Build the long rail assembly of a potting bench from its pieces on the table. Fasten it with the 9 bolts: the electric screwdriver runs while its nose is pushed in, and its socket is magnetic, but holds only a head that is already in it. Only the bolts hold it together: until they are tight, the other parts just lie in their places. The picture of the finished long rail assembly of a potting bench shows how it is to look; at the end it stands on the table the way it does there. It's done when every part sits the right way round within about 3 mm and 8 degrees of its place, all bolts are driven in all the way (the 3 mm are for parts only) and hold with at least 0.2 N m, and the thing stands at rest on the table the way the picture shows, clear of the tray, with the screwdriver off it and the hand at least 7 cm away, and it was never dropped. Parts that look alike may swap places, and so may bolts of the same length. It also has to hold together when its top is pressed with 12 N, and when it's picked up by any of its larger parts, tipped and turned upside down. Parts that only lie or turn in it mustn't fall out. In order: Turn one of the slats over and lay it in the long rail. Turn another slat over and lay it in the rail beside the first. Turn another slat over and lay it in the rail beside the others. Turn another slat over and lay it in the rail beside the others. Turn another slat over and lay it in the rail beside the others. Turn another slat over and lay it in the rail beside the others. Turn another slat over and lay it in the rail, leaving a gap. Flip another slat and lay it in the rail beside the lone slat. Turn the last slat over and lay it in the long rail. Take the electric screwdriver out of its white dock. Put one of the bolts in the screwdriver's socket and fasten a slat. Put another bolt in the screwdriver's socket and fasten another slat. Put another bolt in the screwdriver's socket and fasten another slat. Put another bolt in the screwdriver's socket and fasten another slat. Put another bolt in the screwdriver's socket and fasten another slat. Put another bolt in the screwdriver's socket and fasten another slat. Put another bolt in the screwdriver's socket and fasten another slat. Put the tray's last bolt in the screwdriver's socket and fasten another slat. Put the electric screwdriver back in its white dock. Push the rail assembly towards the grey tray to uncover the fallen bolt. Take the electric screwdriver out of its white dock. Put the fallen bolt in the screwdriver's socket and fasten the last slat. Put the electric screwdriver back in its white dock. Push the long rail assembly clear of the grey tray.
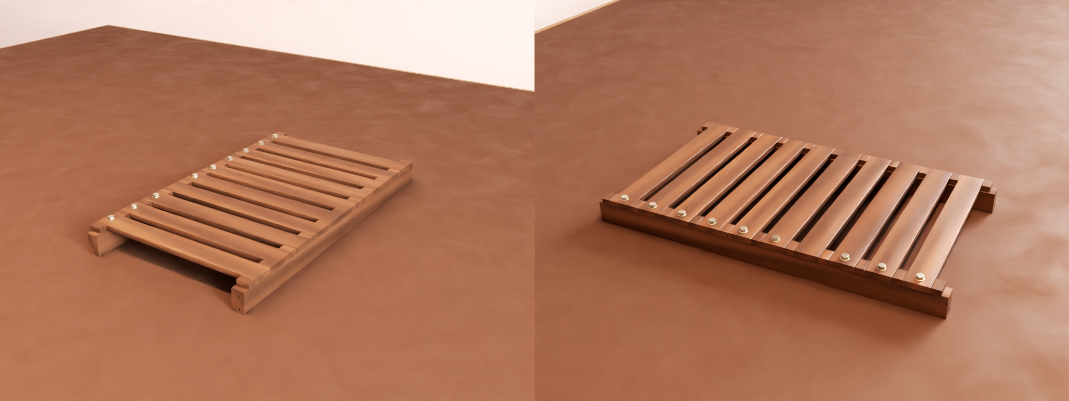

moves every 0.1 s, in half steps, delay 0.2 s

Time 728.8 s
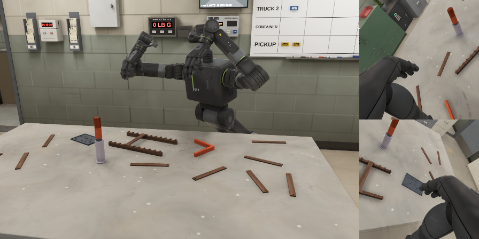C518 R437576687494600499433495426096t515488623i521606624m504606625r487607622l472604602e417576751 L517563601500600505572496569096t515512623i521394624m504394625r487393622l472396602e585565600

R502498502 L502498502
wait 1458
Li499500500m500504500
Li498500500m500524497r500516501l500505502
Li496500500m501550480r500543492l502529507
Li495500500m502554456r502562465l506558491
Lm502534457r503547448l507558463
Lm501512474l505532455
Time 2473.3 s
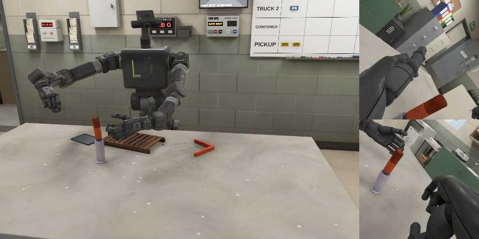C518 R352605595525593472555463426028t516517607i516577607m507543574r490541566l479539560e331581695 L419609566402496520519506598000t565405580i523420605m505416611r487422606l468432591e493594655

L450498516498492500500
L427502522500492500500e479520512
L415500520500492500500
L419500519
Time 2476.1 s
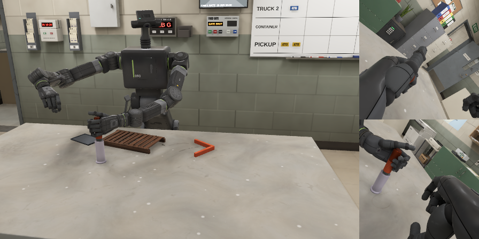C518 R352605595525593472555463426028t516517607i516577607m507543574r490541566l479539560e331581695 L391610576401496514513506599000t565405579i522441589m505449582r488448583l469437587e487602660

Li500502497m500501496r500501497
Li500502497m500501496r500501497
Li500502497m500501496r500501497l500501499
Li500502497r500501497
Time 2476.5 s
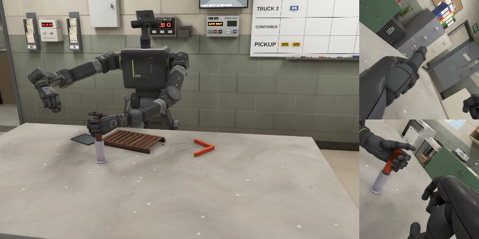C518 R352605595525593472555463426028t516517607i516577607m507543574r490541566l479539560e331581695 L391610575401496514513506599000t565405579i523445584m505450581r488450581l469441584e485601660

Li500502497m500501496r500501497l501501499
Li500502497r500501497
Li500502497m500501496r500501497l500501499
Lr500501497
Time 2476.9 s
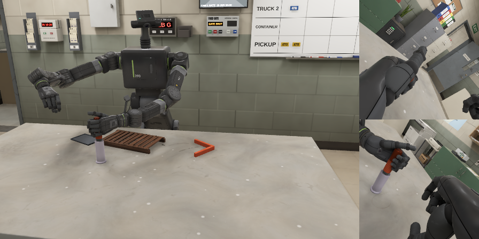C518 R352605595525593472555463426028t516517607i516577607m507543574r490541566l479539560e331581695 L391610575401496514513506599000t566405579i522447581m505451580r488451580l470442583e485601660

Li500502497m500501496r500501497l500501499
Lr500501497
Li500501497m500501496r500501497l500501499
Li500501497r500501497
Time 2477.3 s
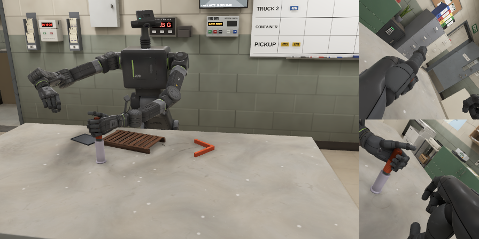C518 R352605595525593472555463426028t516517607i516577607m507543574r490541566l479539560e331581695 L391610575401496514513507599000t566405579i522448580m505452579r488452579l470442582e485601660

Lm500501496l500501499
Lr500501497
Li500501497
Lm500501496r500501497l500501499
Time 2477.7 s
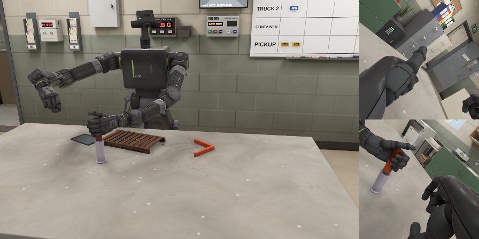C518 R352605595525593472555463426028t516517607i516577607m507543574r490541566l479539560e331581695 L391610575401496514514507599000t566405579i522449580m505453578r488452578l470443581e485601660

hold
Li500501497r500501497
Lm500501496
hold
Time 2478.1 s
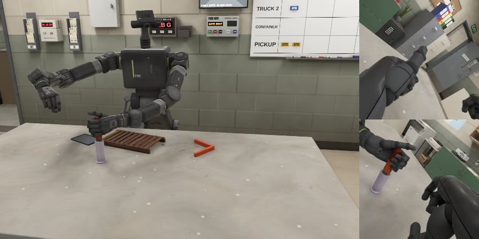C518 R352605595525593472555463426028t516517607i516577607m507543574r490541566l479539560e331581695 L391610575401495514514507599000t566405579i522449580m505453578r488453578l469443581e485601660

Li500501497r500501497
hold
hold
Li500501497r500501497
hold
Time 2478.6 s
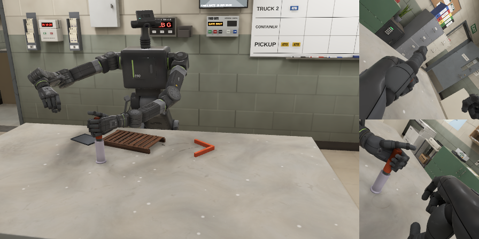C518 R352605595525593472555463426028t516517607i516577607m507543574r490541566l479539560e331581695 L391610575401495514514507599000t566405579i522450579m505454577r488454577l469443581e485601660

Lm500501496
hold
Lr500501497
hold
Li500501497
hold
hold
Lm500501496
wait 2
Lr500501497
hold
Lm500501496
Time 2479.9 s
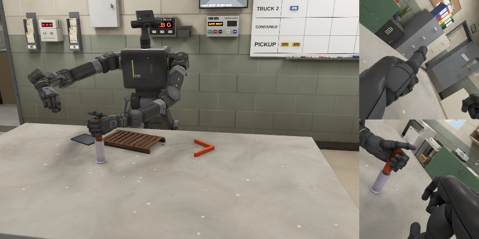C518 R352605595525593472555463426028t516517607i516577607m507543574r490541566l479539560e331581695 L391610575401495514514507599000t566406579i522450579m505455577r488455577l469443581e485601660

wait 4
Lm500501496
hold
hold
hold
R507500505500496502500i500499500 L506488501
R513506512500490502500 L506472503m500501496
R518516516500480504500t500502500i500498500 L504444500i500501497l501501499
R525524523499472506500t501507499i501494499m500500498r500500498l500500498 L502420502r500501497
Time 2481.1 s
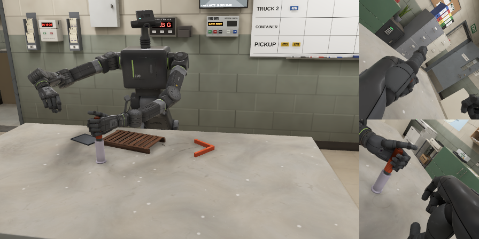C518 R352606595525593473557463427028t516517607i516577607m507543574r490541566l479539560e331581695 L391609575401495514514507599000t566405579i522450579m505456576r488455576l469443581e485601660

R529530526499466508500t501513497i502489497m500500497r500500497l501500497 L500404502i500501496m500500496l500501499
R531534526499464508500t502519494i503483493m500500497r500500497 L500398502r500501497l500501499
R531534526501464506500t501513496i502488496m500500497r500500497l501501497 L500398502m500500496
R531534526501464506500t501508498i501493499m500500497r500500497 L502398502500500498500i500501496r500501497l500501499
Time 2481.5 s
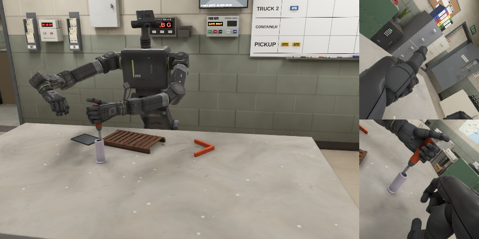C518 R357611599526594477573466441014t517526605i518568605m507543572r490541564l479539557e333583694 L391593575401496514513506599000t567406579i522451578m505456575r488456575l470444580e492596656

R533532526501464508500t499489505i498510506m499500502r500500502l500500502 L506420501502500498500m500500496
R533532526499464508500t499488505i498509506m500500502r500501503l500499503 L514458498506500501500r500501497l500501499
R533532526499464508500t499490503i498508503m500500502 L521488494514498504500m500500496l500501499
R533534524501464508500t500498501i500500501m500500503r500500502l500500502 L530492487521498507500i500501496r500501497e519478494
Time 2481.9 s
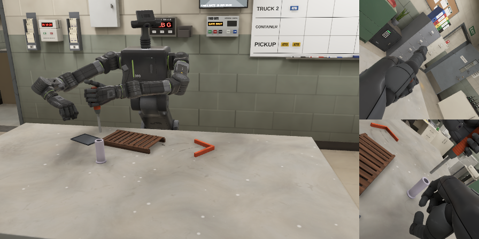C518 R362619602526595484587470461007t517531605i518564606m506543571r490540563l479539557e337585691 L391576575401496514513505599000t567406579i522452578m505457575r488457575l470445579e497582651

R533534524501464508500t500501499i500498499m500500502r500499501 L534490484525498509500m500500496l500501499
R533534526501462508500t501505498i501495498m500501500r500499499l500501500 L536490482527498509500r500501497
R531532528499464508500t501509497i502491497m500500497r500500497l500500498e526498481 L536488482529498509500m500500496
R533532528499464508500t501512496i502489495m500500497l500500497 L536488484527498509500r500501497l500501499e512488499
